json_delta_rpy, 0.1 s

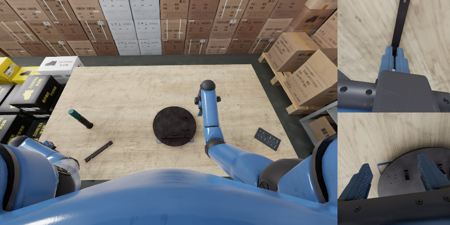R 550 -216 111, 0 0 -100, -100 0 0, 80. L 286 695 34, 0 0 -100, 78 -62 0, 7. Base. Camera 97 -1 856, 50 -1 -87, -2 -100 0

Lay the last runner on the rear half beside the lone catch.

{"left": {"position": {"x": 1.0, "y": -4.0, "z": 11.9}, "rotation": {"roll": 0.0, "pitch": 0.0, "yaw": -0.5}, "grip": 0.00}}
